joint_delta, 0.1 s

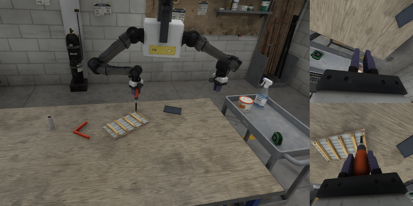R joints 39 49 -68 133 55 -97 33, 327 -190 209, 0 0 -100, -67 74 0, 35. L joints 41 61 -36 115 73 -106 159, 447 370 334, 0 0 -100, -88 -47 0, 14. Torso joints 460. Base. Camera 1647 -128 969, -84 5 -54, 2 100 6

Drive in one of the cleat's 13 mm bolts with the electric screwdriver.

R499494498505497495508465 B500500500
